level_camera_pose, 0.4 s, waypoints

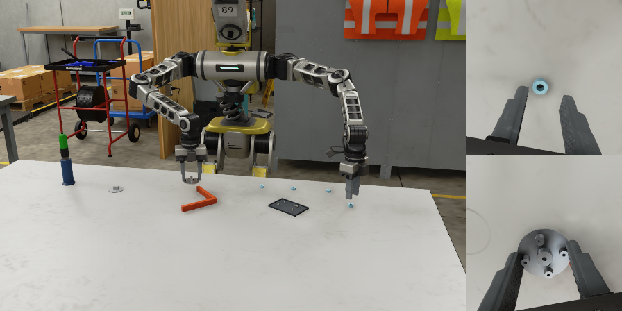R -159 645 1605, 0 100 -1, 99 1 14, 47. L 397 649 1457, 1 100 0, 67 0 74, 34. Base. Camera 697, 0 33 94, 100 1 0
R460661651500600499599501514047 L599662614501600500567500574034 B500500500

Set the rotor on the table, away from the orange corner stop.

R478662661499600500583501556042 L599662614500600500568500574035
